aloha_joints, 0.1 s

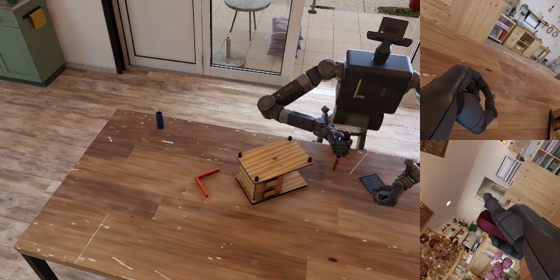R joints 43 51 -53 126 142 32 8, 495 -84 1133, 37 89 27, 91 -41 10, 0, tips 65 97 78, 21 35 82, 6 29 70, -11 28 66, -27 40 73. L joints 25 30 -35 100 51 -28 62, 529 38 882, 13 -92 -36, -99 -14 -1, 0, tips 18 -41 105, 19 -54 106, 7 -45 62, -10 -43 56, -22 -42 51. Torso joints 282. Base. Camera 1574 -375 2065, -70 -20 -69, -27 96 -1
[0.434, 0.518, -0.610, 1.746, 0.898, -0.485, 1.082, 0.00, 0.018, -0.041, 0.105, 0.019, -0.054, 0.106, 0.007, -0.045, 0.062, -0.010, -0.043, 0.056, -0.022, -0.042, 0.051, 0.755, 0.883, -0.932, 2.192, 2.473, 0.566, 0.134, 0.00, 0.065, 0.097, 0.078, 0.021, 0.035, 0.082, 0.006, 0.029, 0.070, -0.011, 0.028, 0.066, -0.027, 0.040, 0.073, 0.282, 0.000, 0.000, 0.000]

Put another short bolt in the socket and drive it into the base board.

[0.540, 0.536, -0.748, 1.615, 1.301, -0.278, 0.840, 0.00, 0.019, -0.052, 0.098, 0.021, -0.043, 0.100, 0.007, -0.045, 0.063, -0.011, -0.042, 0.056, -0.022, -0.042, 0.051, 0.785, 0.829, -0.959, 2.139, 2.468, 0.407, 0.164, 0.00, 0.064, 0.095, 0.080, 0.021, 0.034, 0.077, 0.006, 0.031, 0.064, -0.011, 0.029, 0.061, -0.027, 0.040, 0.071, 0.282, 0.000, 0.000, 0.000]
